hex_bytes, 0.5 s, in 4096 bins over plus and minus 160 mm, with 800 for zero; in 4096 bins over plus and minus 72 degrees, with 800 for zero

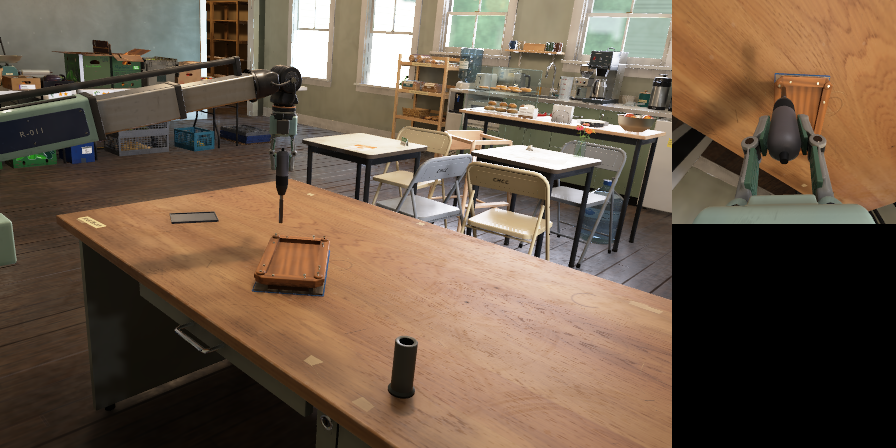R -128 327 1515, 0 100 0, 100 0 5, 34. Base. Camera 578, 2 31 95, 100 -6 0

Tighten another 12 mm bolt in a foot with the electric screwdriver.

7E67CC7D2800800800BEF800800800
